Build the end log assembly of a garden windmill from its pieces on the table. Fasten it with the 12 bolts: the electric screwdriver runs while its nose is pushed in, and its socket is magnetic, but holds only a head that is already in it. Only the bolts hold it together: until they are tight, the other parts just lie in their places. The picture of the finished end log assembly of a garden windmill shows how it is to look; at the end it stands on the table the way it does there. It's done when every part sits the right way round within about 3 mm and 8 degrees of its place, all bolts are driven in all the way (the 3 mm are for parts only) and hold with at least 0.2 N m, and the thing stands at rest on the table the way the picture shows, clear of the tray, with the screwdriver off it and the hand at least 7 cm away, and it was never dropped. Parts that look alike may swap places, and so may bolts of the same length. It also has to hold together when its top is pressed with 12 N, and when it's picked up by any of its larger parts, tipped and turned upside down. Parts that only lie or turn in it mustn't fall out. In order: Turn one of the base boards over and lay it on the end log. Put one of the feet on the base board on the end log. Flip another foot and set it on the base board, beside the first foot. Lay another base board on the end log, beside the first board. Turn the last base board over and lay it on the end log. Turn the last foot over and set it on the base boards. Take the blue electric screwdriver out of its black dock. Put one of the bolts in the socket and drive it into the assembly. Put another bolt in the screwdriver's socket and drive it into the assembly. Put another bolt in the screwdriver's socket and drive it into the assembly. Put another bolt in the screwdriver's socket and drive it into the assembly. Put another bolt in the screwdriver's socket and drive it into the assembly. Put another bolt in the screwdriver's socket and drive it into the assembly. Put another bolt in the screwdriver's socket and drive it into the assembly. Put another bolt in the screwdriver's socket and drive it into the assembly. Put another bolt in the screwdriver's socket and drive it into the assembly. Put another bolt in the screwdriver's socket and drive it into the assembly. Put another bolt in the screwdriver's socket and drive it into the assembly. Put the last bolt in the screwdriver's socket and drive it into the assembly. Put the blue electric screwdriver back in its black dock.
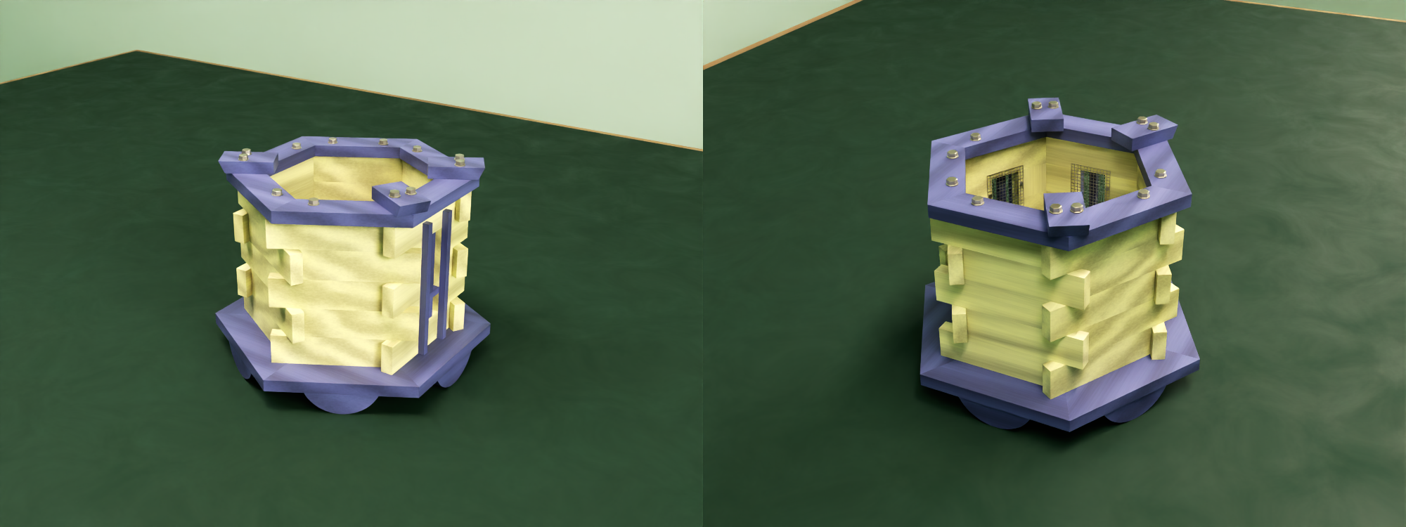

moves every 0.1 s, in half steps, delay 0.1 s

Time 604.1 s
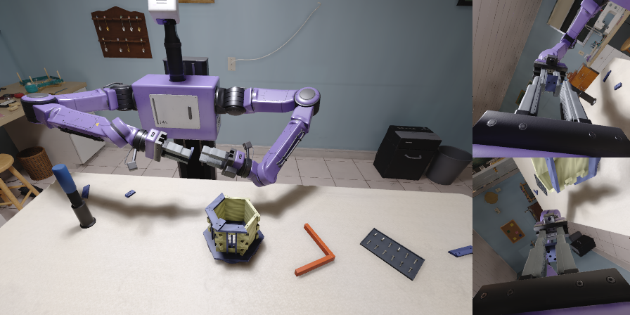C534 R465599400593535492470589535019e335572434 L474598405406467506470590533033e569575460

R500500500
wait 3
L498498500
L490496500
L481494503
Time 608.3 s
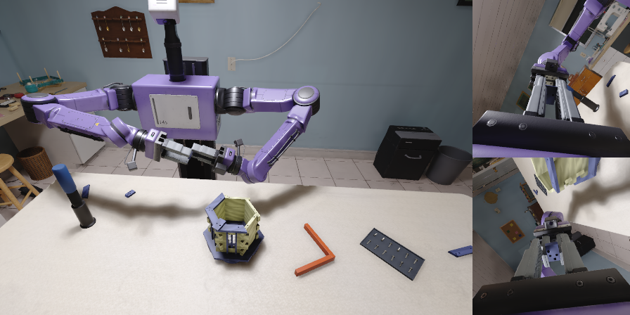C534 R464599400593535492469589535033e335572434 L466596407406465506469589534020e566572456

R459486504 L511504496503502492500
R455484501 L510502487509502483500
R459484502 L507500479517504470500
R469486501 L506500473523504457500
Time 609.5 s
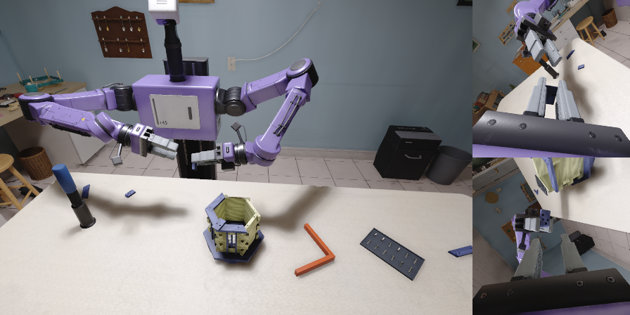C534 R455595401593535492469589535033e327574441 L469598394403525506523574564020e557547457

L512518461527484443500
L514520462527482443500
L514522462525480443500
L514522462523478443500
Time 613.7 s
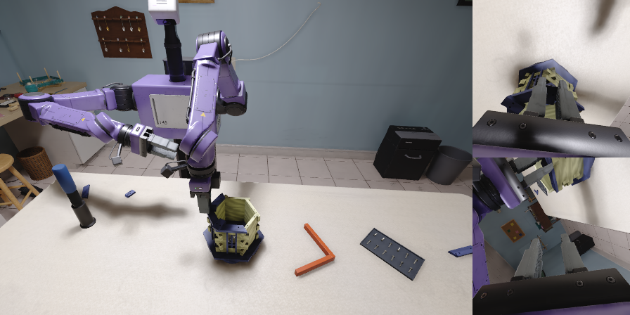C534 R454595401593535492469589535033e327574441 L479620367501600500506500600020e483526441

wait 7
L500500500500500500515
L500500500500500500510
hold
hold
hold
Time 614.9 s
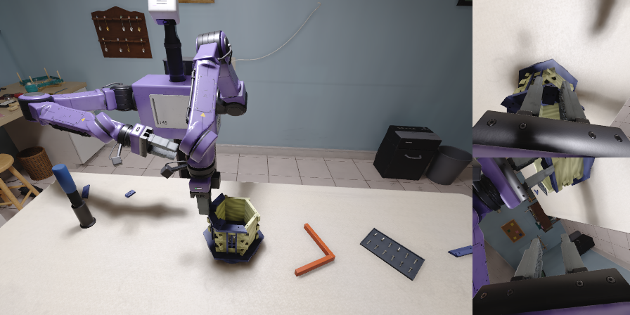C534 R454595401593535492469589535033e327574441 L479620367501600500506500600030e483526441

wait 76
R492496501498500502500 L500498500
R481492503495498505500 L500494500
R456486508492496515500 L500484500
R431480512488494526500 L502474502
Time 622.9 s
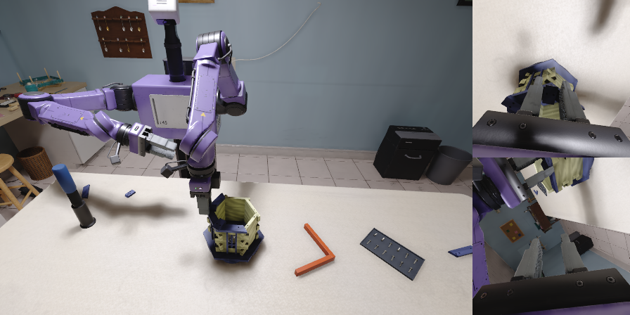C534 R453595401593537492468589533033e327573441 L479619366501600500506500600030e483526441

R407478516485490534500 L502466502
R392482520482488540500 L499466504
R383494523481486544500 L498470502
R379508524481484546500 L498478502
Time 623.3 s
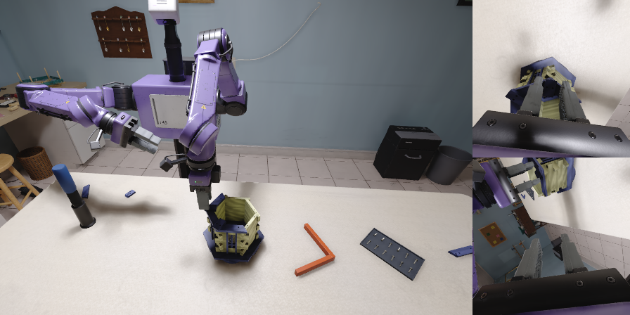C534 R438591403585552493450584523033e321568449 L479614367500600500506500600030e483525443

R379520526481482546500 L498486500
R380526528483480546500 L500494500
R380534528485478546500
R381544526487478547500
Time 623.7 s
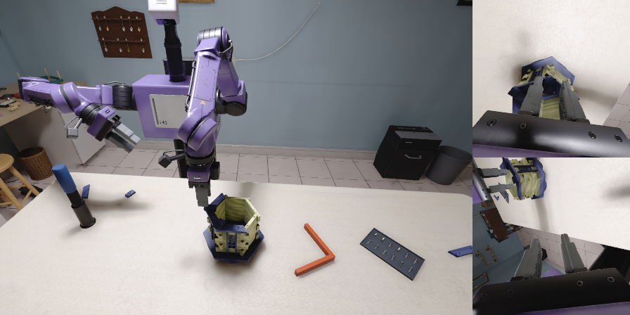C534 R418594408570571493430570508033e314565461 L479612367500600500506500600030e483524444

R381554524489478545500
R386564521489478543500
R388570519492478541500
R390576518492478541500
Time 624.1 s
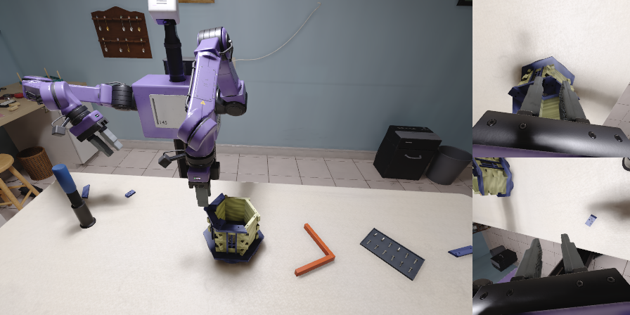C534 R398603411552585495415552494033e310567469 L479612367500600500506500600030e484524444

R392582518494478540500
R396584519494478540500
R398590521496478538500
R398594517497478536500
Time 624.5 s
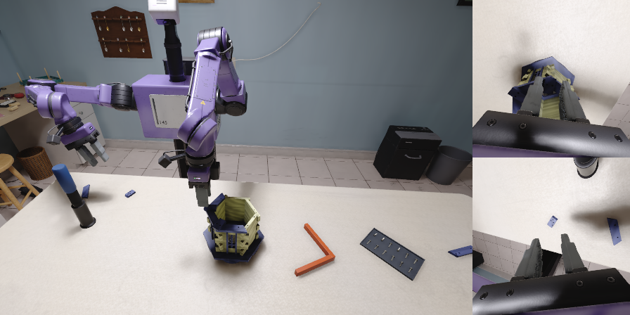C534 R380616414533594496407532482033e307571477 L479612367501600500506500600030e484524444

R401594515499480534500
R407592516499480532500
R419586514499482530500
R432580510500484526500
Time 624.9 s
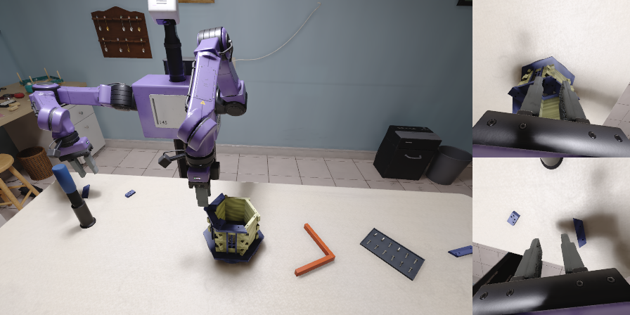C534 R364631416516599498406514471033e305577483 L479612367501600500506500600030e484524444

R444572508501488522500
R451564505501490518500
R461550504500492514500
R471536504500494510500
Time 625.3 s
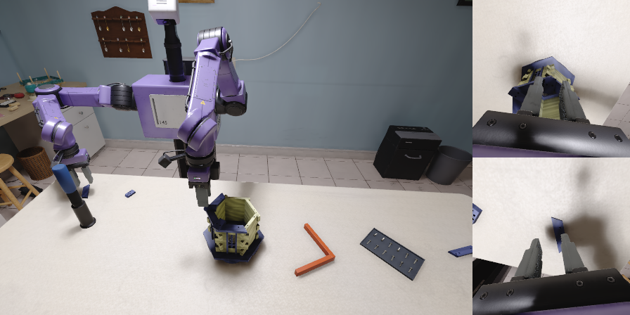C534 R355643417504600499407503464033e305580486 L479612367501600500506500600030e483524444

R483520504
R491510503
hold
hold
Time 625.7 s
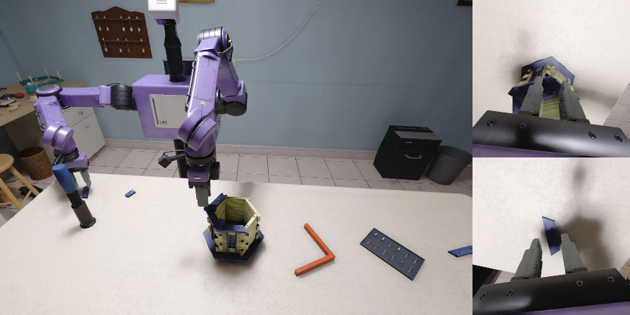C534 R352647418501600499408500462033e305581486 L479612367501600500506500600030e483524444

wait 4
R500504500
R500512500
R498524502
R497534504
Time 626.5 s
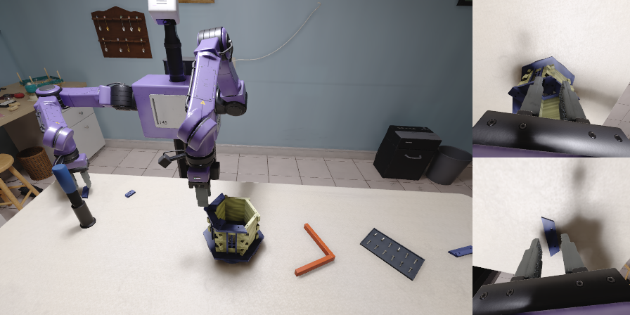C534 R352648418501600499408500462033e305581486 L479612367501600500506500600030e483524444

R495538503
R497534504
R500524502
R502514500
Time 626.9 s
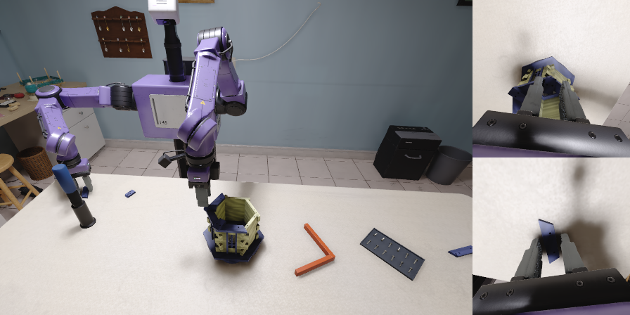C534 R351654418501600499407500462033e305582486 L479612367501600500506500600030e483524444

hold
hold
hold
R500500500500498500467
hold
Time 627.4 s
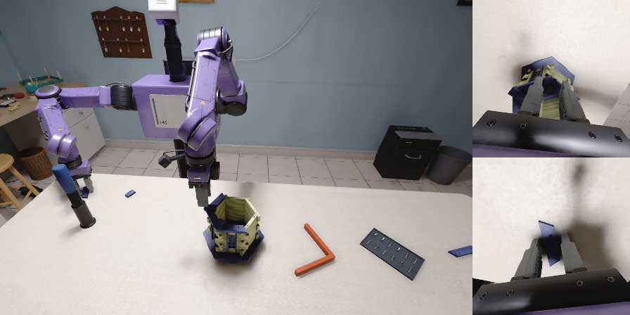C534 R351655418501600499408500462033e305582486 L479612367501600500506500600030e483524444

hold
hold
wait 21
R500498502 L500496500
R500494502 L502492500
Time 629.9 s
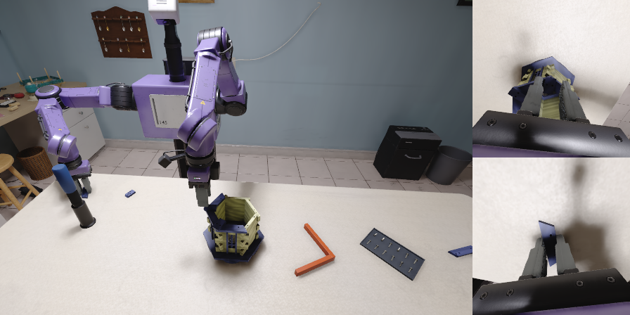C534 R351655418501600499408500461019e305582486 L479612367501600500506500600030e483524444

R500488500 L500480500
R500482500 L500468500
R500478498 L500458498
R500480500 L502456498
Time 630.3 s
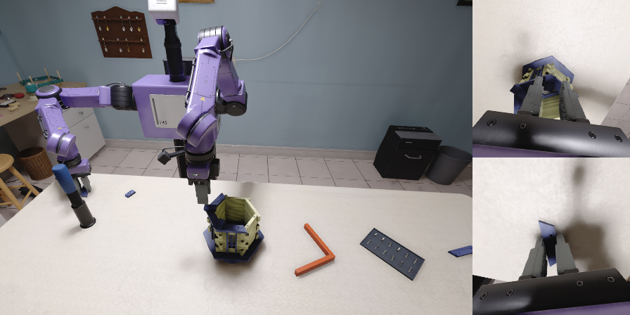C534 R351653418501600499408500461019e305582486 L479609367501600500506500600030e484523445

R500486498 L502462500
R500492500 L502472500
L502482500
hold
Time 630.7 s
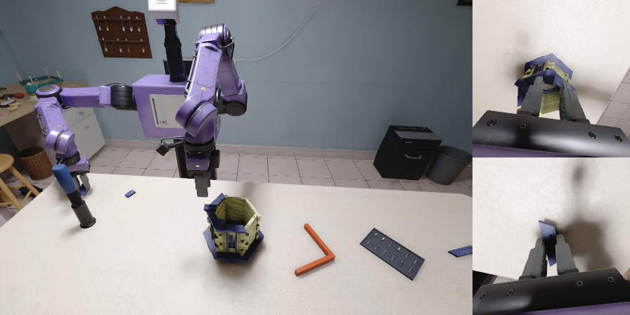C534 R351651418501600499408500461019e305582487 L479603367501600500506500600030e484522447

hold
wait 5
R500494500 L500494500e506492499
R500480500e500480500 L500480500e506480499
R502462500e500462500 L500460500e504460499
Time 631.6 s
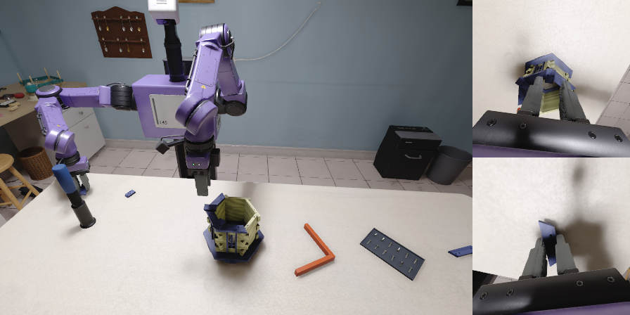C534 R351650418501600499408500461019e305582487 L480602367501600500506500600030e485522447

R502444500e500444500 L500444502e500444500
R502430500e500428498 L500430502e500430500
R500422500e500420500 L500424502e500422498
R500420500e500420500 L500422500e500418498
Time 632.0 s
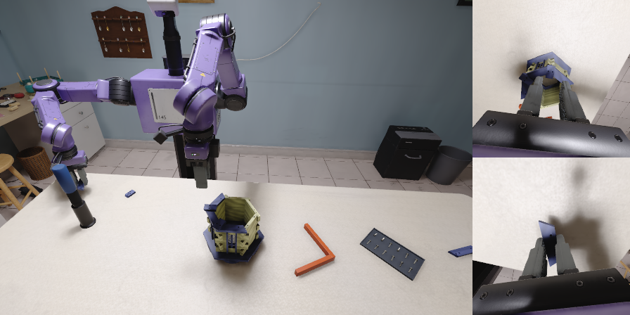C534 R351643418501600499408500461019e305574487 L480594367501600500506500600030e485514447

R500426502e500426500 L500428500e499418496
R500438502e500436500 L500438500e497424493
R500456502 L500454500e495436493
R500476500e500472498 Le495456493
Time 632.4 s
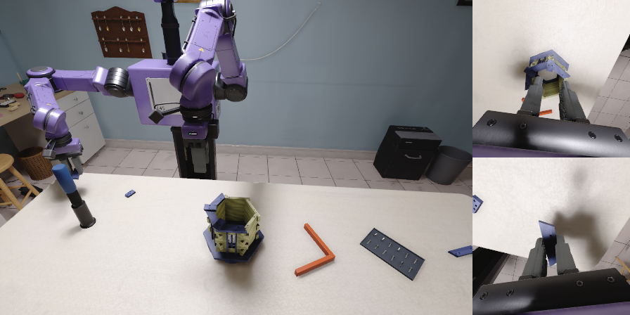C534 R351630418501600499408500461019e305562487 L480581367501600500506500600030e486504448

hold
hold
R498500500
hold
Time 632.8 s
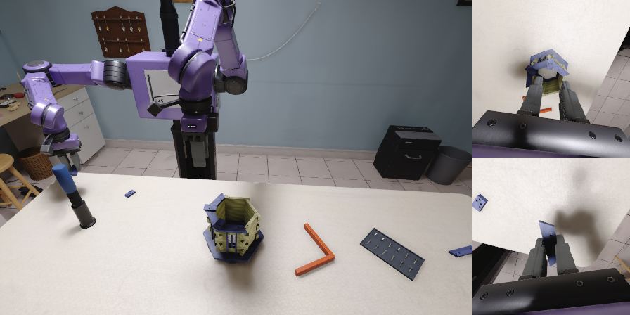C534 R351627418501600499408500461019e305558486 L480578367501600500506500600030e485498447

L500496500
hold
B500500499
R498500502500502500500 L496500499 B500500495
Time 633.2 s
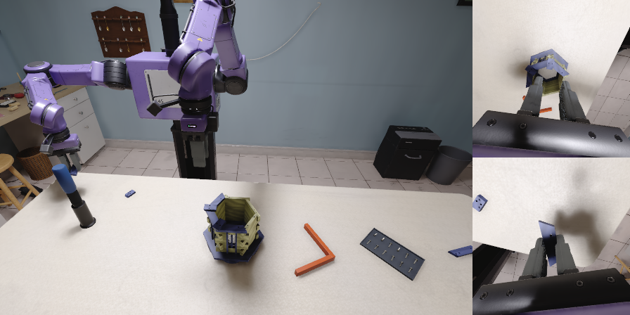C534 R351627418501600499408500461019e305558487 L479578367501600500507500600030e485498447

R493500507 L488500496500502500500 B500500488
R485500516500506500500 L477500494500504500500 B500500480
R478500523500506500500 L465498493500506500500 B500500473
R476500527500508500500 L460498494500508500500 B500500466
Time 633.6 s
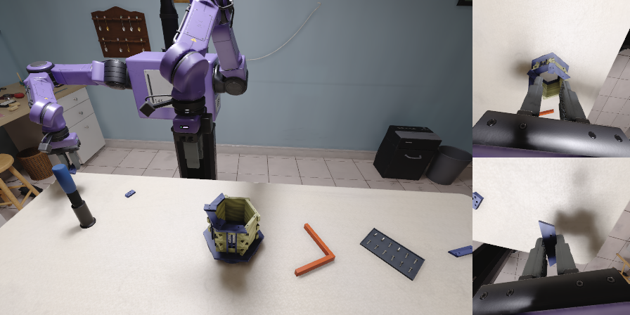C534 R348627422500600499406500465019e304559492 L474578365500600500510500599030e483499445

R478500527500508500500 L458500494500508500500 B500500460
R479498529500508500500 L460500496500508500500 B500500453
R482498528500508500500e508518540 L460500496500508500500 B500500447
R481500530500508500500 L462500498500508500500 B500500441
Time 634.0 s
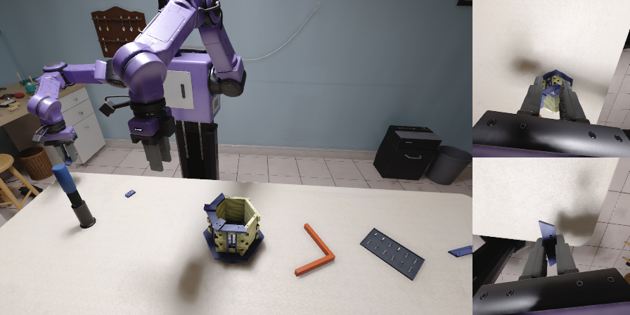C534 R336627436501600499402500479019e305564514 L453578362501600500525499597030e474500440

R484500528502508500500 L462500500500508500500 B500500436
R486500528502508500500 L465500503500508500500 B500500431
R490500527 L467498503 B500500427
R492500525500506500500 L471498504500506500500 B500500422
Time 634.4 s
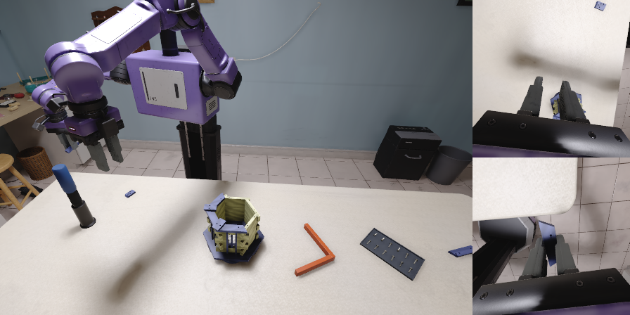C534 R324627460500600499400500501019e311567543 L421578362501600500545499589030e460502434

R494500523500506502500e516506525 L473500506500506500500 B500500418
R494498523500506500500 L474500508 B500500415
R497500522500504500500 L478500509498504500500 B500500413
R497500518500504500500 L483500507498504500500 B500500410
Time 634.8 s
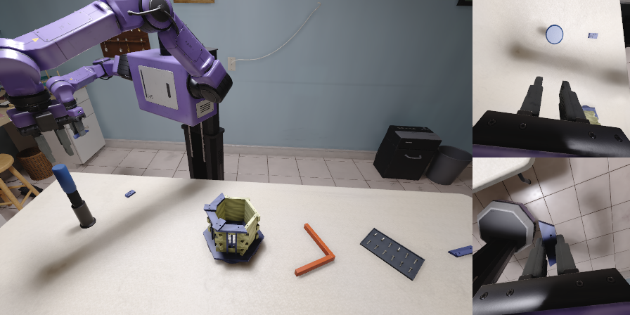C534 R316627491500600499404500526019e326568574 L386578372501600500566499575030e441503431

R500500514 L487498508 B500500408
R502498512502504500500 L489498508500504500500 B500500407
R503498509 L491498507 B500500407
R503498507 B500500407
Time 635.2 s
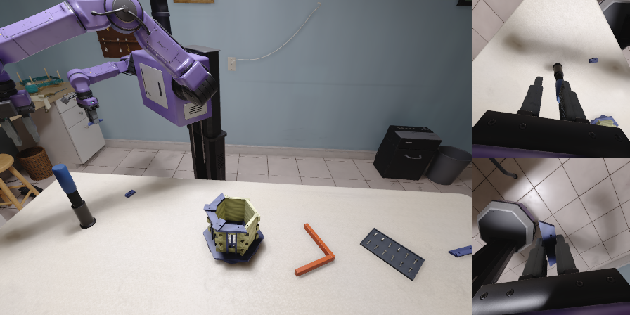C534 R317627525500600499414500551019e350569602 L352578391501600499584499554030e421503434

L498500502 B500500407
Re502494502 B500500408
R500500498 L502500498 B500500410
R499500496 L505500495 B500500412
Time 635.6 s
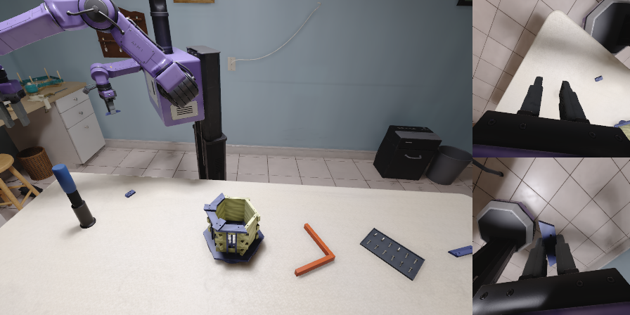C534 R326627557500600500431500572019e378570622 L325578418501600499595499530030e403504441

R497500491500498500500 L507500491500498500500 B500500415
R496500489 L508498487 B500500418
R492498487500496502500 L508498485500496500500 B500500422
R490500486500496502500 L509498481 B500500426
